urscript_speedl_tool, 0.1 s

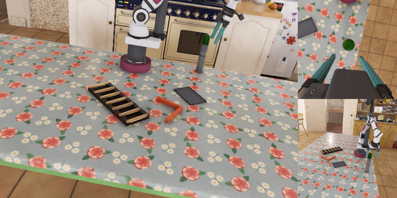R 411 443 1439, -23 97 0, 0 0 100, 78. Camera 644, 6 51 86, 99 -12 0

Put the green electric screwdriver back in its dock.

speedl(in_tool([-0.040, 0.003, -0.096, 0.00, 0.00, 0.00]), a=5)
rq_move(6)
